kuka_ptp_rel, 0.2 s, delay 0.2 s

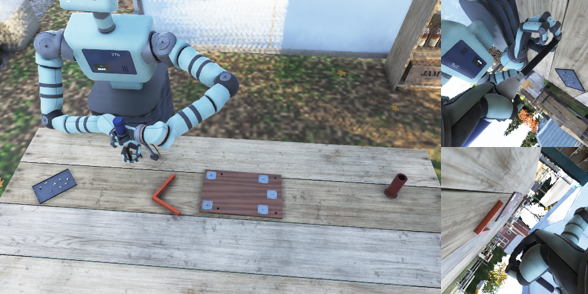R joints 39 14 -61 109 -13 -47 -13, 459 130 881, 97 15 -17, -14 99 6, 0, tips 15 34 91, 16 43 92, 5 36 58. L joints 74 72 -69 105 -26 58 -19, 478 81 1023, 46 -88 -15, 89 44 14, 0, tips 31 -55 86, 16 -29 61, 5 -28 60. Torso joints 205. Base. Camera 1201 517 1905, -63 -5 -77, -7 100 0

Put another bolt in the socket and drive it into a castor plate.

R: PTP_REL {A1 -0.29, A2 -0.21, A3 -0.10, A4 -0.55, A5 -0.76, A6 0.54, A7 0.17}
